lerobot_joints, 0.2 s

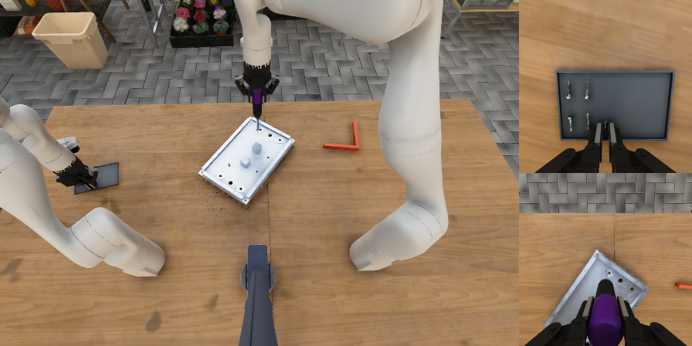R joints 33 38 -4 70 3 72 -37, 518 -10 216, 1 0 -100, 0 -100 0, 31. L joints -47 35 -4 124 7 21 23, 316 575 28, 0 0 -100, 24 -97 0, 8. Camera -94 -2 808, 49 -1 -87, -2 -100 0
{"right_j1.pos": 32.8, "right_j2.pos": 37.6, "right_j3.pos": -4.1, "right_j4.pos": 70.2, "right_j5.pos": 2.9, "right_j6.pos": 71.7, "right_j7.pos": -36.9, "right_grip.pos": 36, "left_j1.pos": -46.8, "left_j2.pos": 35.3, "left_j3.pos": -4.3, "left_j4.pos": 123.6, "left_j5.pos": 7.4, "left_j6.pos": 21.3, "left_j7.pos": 22.6, "left_grip.pos": 9}

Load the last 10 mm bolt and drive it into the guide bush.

{"right_j1.pos": 32.6, "right_j2.pos": 37.8, "right_j3.pos": -4.2, "right_j4.pos": 71.4, "right_j5.pos": 2.7, "right_j6.pos": 70.2, "right_j7.pos": -36.8, "right_grip.pos": 1, "left_j1.pos": -46.7, "left_j2.pos": 35.7, "left_j3.pos": -4.2, "left_j4.pos": 123.7, "left_j5.pos": 7.4, "left_j6.pos": 21.0, "left_j7.pos": 22.5, "left_grip.pos": 4}
